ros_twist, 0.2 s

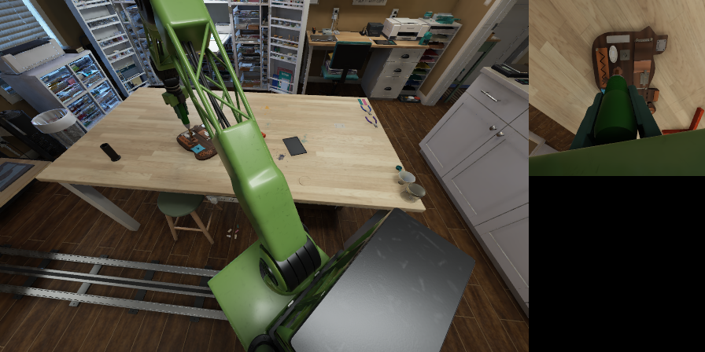R 918 -75 172, 3 0 -100, 33 -94 1, 37. Base. Camera -3 145 710, 48 -41 -78, -65 -76 0

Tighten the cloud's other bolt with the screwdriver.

twist: {linear: {x: -0.002, y: -0.002, z: -0.008}, angular: {x: 0.00, y: 0.00, z: 0.00}}
gripper: {position: 0.029}
cmd_vel: {linear: {x: 0.000, y: 0.000}, angular: {z: 0.00}}
